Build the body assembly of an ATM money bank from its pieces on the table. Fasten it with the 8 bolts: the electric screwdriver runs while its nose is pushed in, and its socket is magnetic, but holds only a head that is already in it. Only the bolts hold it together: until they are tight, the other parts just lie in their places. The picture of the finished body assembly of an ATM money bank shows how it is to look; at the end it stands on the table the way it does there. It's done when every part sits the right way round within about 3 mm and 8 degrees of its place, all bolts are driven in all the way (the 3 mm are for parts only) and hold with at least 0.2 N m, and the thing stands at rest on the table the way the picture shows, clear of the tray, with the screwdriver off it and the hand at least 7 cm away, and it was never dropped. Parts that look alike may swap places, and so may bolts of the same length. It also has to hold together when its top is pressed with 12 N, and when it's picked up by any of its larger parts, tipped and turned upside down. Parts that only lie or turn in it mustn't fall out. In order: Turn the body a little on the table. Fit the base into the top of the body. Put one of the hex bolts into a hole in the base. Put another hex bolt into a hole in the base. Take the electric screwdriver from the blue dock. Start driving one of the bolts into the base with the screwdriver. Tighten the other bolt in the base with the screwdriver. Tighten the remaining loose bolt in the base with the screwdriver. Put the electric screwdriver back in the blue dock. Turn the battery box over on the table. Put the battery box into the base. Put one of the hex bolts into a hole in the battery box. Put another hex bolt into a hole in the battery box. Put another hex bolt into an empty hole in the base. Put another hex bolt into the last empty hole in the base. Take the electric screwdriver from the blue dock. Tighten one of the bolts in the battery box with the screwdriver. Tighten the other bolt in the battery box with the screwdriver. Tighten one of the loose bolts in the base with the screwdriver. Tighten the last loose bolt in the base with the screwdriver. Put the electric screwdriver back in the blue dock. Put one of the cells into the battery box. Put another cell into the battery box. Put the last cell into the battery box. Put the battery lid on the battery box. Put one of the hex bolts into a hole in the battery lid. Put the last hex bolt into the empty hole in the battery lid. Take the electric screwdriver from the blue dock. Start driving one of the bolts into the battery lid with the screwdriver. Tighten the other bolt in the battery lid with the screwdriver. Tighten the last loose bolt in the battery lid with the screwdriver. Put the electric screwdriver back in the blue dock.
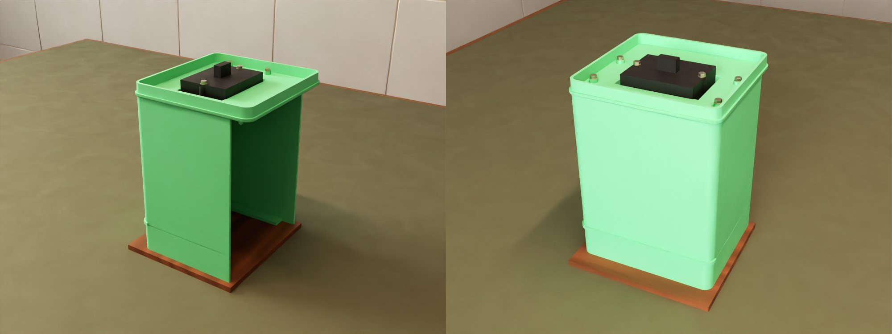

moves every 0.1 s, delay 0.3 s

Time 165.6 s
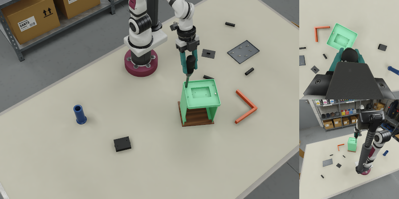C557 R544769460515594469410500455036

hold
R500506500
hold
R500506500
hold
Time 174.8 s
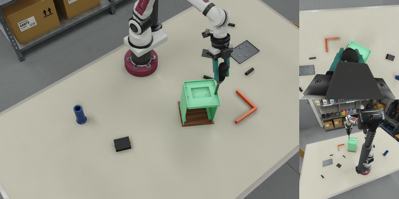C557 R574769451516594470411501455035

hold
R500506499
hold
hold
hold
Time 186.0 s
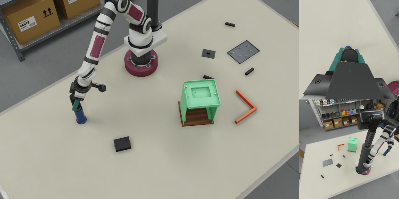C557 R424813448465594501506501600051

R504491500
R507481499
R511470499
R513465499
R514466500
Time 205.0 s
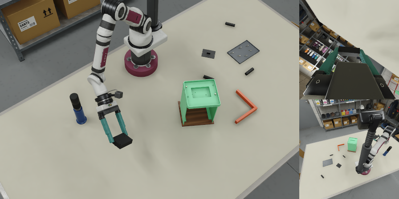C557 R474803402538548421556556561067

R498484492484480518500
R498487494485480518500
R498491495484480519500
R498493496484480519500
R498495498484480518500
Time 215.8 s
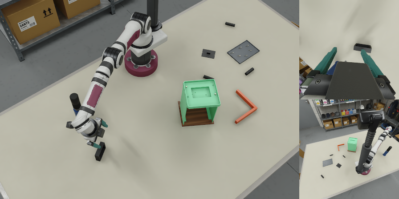C557 R454823415509595530468531410080

R499507483498493533500
R501512479494492530500
R502517479492492524500
R502519486494494514500
R501516494497497506500
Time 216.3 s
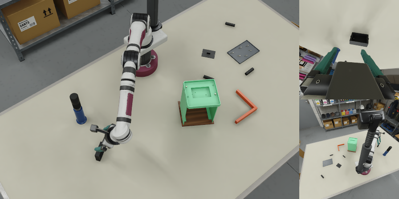C557 R453825409448579530464512407080

R500509498
hold
hold
hold
hold
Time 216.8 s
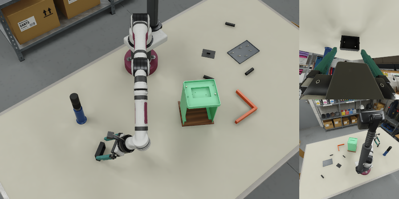C557 R454832405432570521469499405080

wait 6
R500501500
R499504501
R497506501
R495508501500500501500
R495509501
R495508502
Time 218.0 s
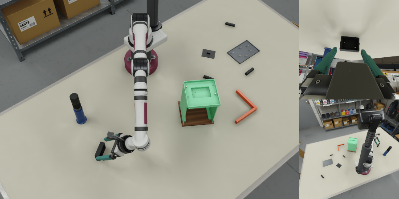C557 R453833405432570521469499405080

R496506501
hold
R499500500
R500499500500500500460
R500500500500500500460
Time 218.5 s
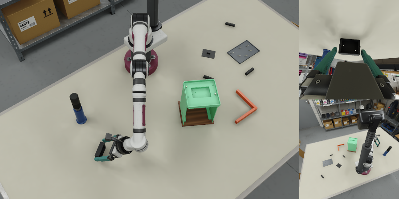C557 R451837405432570521469499405080

R500500500500500500460
R500500500501500500490
R500500500500500500490
R500500500500500500490
hold
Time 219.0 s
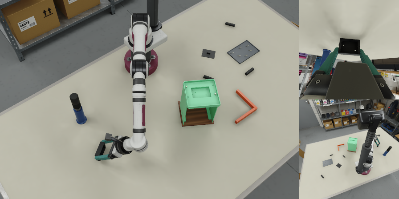C557 R451837405432570521469499405067

hold
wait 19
R500496500
R501489500
R501483500495505502500
R502482500488512504500
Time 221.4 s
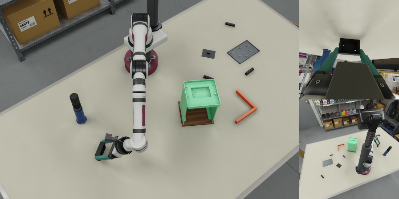C557 R451836405432570521469499405067

R502485500482517506500
R501490500479520506500
R500493500478521506500
R501494500478521506500
R502495500478521506500
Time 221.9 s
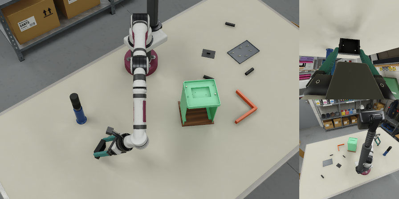C557 R452829405431569520453479414067

R502495500477521506500
R502496500477521506500
R501497500477521505500
R501498500477521505500
R501499500477521505500
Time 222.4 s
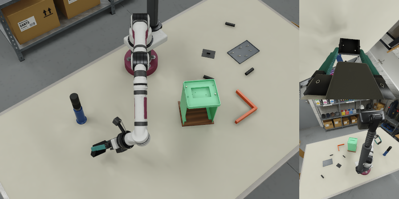C557 R452826405430570518432444453067

R501501500477521504500
R501502501477522504500
R502503500477522504500
R502505500477521504500
R501507500476521504500
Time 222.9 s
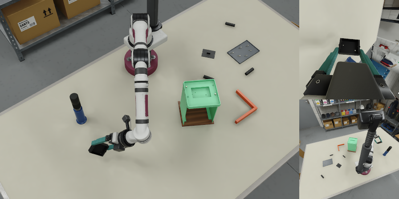C557 R453825405431570515430429509067

R501507500476521504500
R502508500476521504500
R502509500477521504500
R501510500477521503500
R501511499476521502500
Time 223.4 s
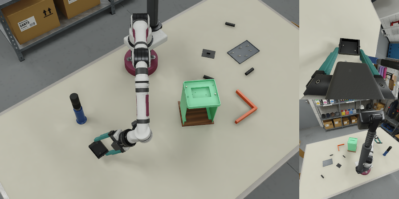C557 R453828405430570512450440562067

R501511499476521502500
R502511499476521502500
R502512499477520502500
R502513500478519501500
R501516500484515501500
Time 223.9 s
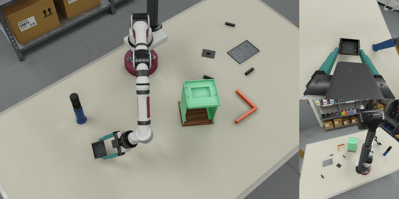C557 R454834405430571509484472595067

R501520500491508500500
R501518500496503500500
R500511500
R500505500
hold
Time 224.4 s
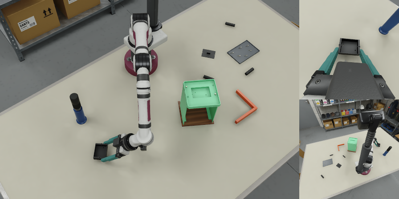C557 R455842406430571506509500600067

R500501500
hold
hold
hold
R500501500500500500514
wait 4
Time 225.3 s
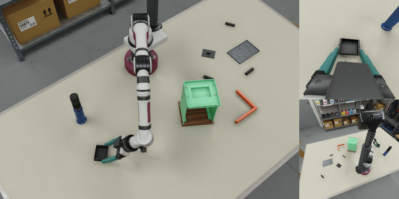C557 R455844405430571506509501600067

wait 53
R501499500
R503494500
R506489499500501500485
R506482499499503499500
R504479500497507497500
R500484501492515493500
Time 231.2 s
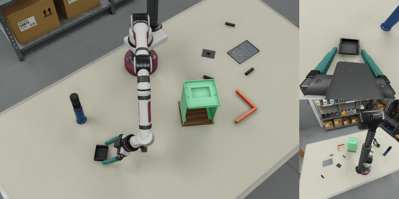C557 R456842405430571506510501599080

R497490502489523490500
R496494502487527489500
R496495502487528489500
R495495501487528489500
R496494501487528488500
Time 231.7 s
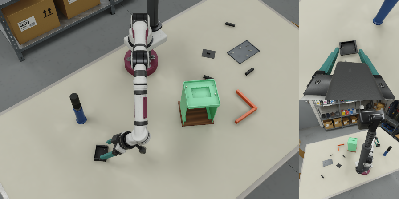C557 R456835406443581514540513591065

R497494501487528488500
R497495500488527488500
R496496500488528488500
R496497500488528488500
R497499499488528489500
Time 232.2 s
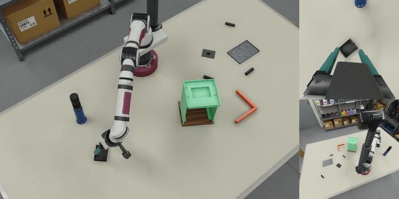C557 R454832406470594515582517555065

R497501499489528489500
R497504499490527489500
R496509498491524490500
R497513498495515494500
R499514499498506498500
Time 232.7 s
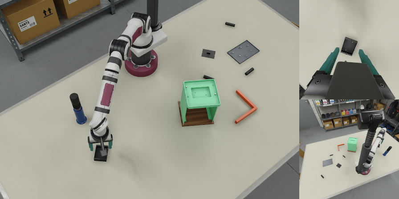C557 R453832406495600504600505504065

R500509500
hold
hold
R500500500500500500500
hold
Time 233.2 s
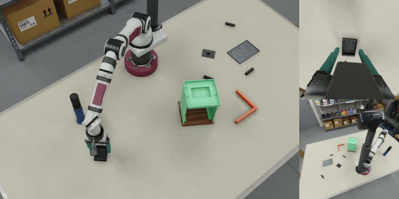C557 R452837405501600499600499490065

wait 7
R500504500
R501507500
R501510500
R501511500
R500510500
R500508501
hold
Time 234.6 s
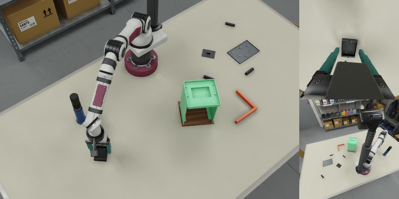C557 R452840406501600499599499490065

hold
hold
R500500500501500500460
R500500500501500500460
R500500500500500500460
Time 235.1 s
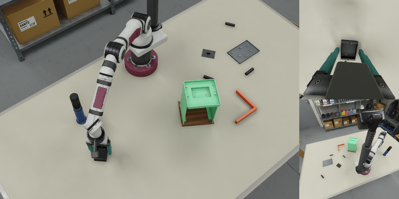C557 R452843406501600499599499490065

R500500499500500500490
R500500499500500500490
R500500500500500500490
hold
hold
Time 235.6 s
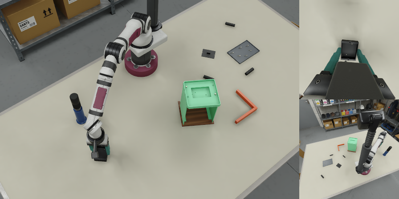C557 R452843406501600500600499490051

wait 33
R500495500
R500488499
R508478503500497500500
R519470509500492500500
R531468516501486500500
R539469520502482499500
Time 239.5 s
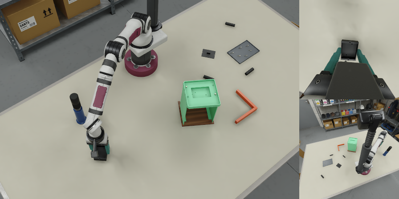C557 R452840406501600500600499490051

R543470522502481499500
R545470521502481498500
R545472521502481498500
R544473521503480498500
R543473521502480499500
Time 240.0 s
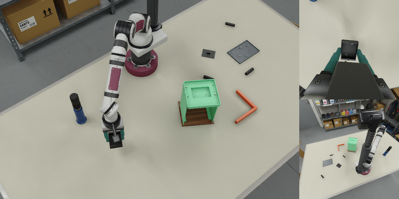C557 R473822415501600500598500521051

R543471521502481499500
R543471522502481498500
R543471522502480498500
R544471522502480498500
R544471522502481498500
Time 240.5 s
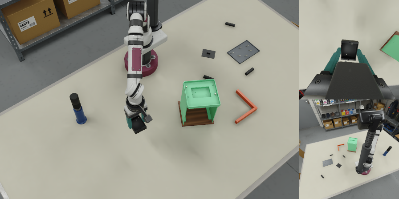C557 R493808425501600502586498551051

R545473522502480498500
R545475522502479499500
R546478522503479499500
R546482522503478498500
R547487523502476498500
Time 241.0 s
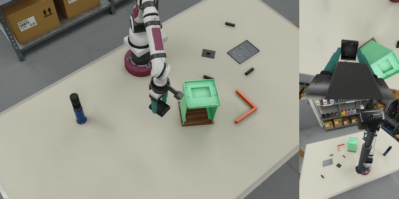C557 R518792437501600504560496580051

R549491524502475498500
R551497526502474498500
R551504527502473497500
R544511524502476497500
R534517518502481498500
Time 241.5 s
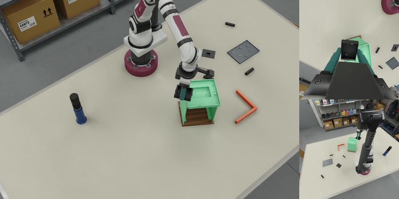C557 R540786447500600507525493597051

R520519511502488499500
R508517505501495499500
R502511501
hold
R500501500
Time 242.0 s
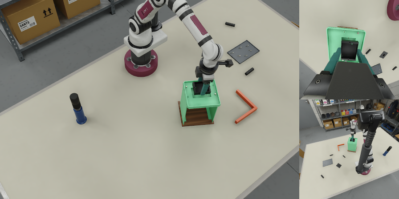C557 R558793456499600510492490599051

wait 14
R500501500
R500503499500501500500
R500504499
R500505499
R500504499
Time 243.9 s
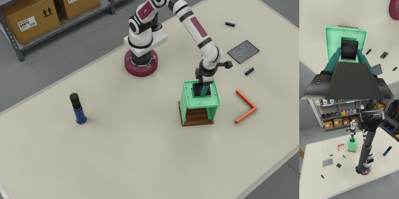C557 R558795457500600510492490599051

R500503497
R500502497497500500500
R500503499493500499500
R501503500491500499500
R500503501494500499500
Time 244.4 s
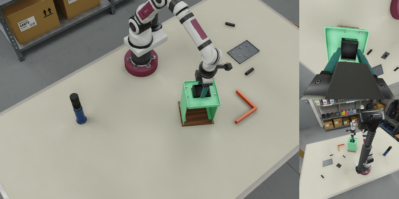C557 R558797455500600510493490599051

R500503501497500500500
R500502501
hold
hold
hold
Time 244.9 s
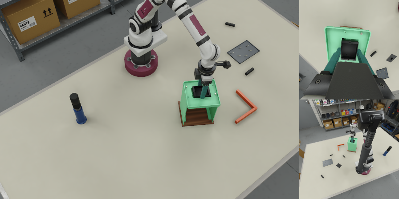C557 R558799456501600499493501600051

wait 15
R499501500
hold
R500500500
hold
hold
hold
hold
R500503500
R500504500
R500503500
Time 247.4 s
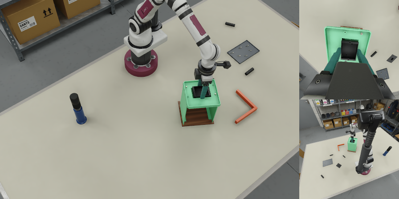C557 R558799456501600499493501600051

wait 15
R500501500500500500515
R500501500500500500509
hold
hold
hold
hold
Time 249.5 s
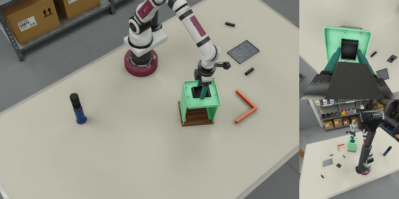C557 R558800456500600500493500600051

R500500500
R500495500
R500489500
R500486500
R501487500
R500492500
